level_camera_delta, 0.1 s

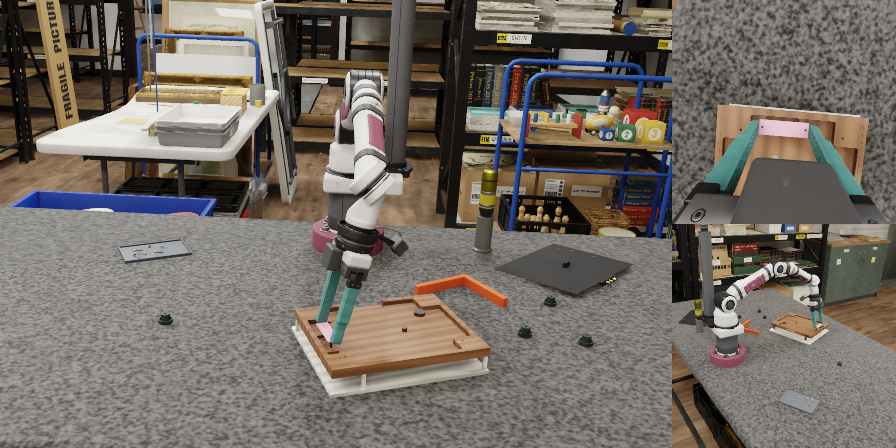R 9 537 1040, -24 97 -8, -32 1 95, 64. Camera 608, 1 33 94, 100 -4 0

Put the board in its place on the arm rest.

R501502498500500500492
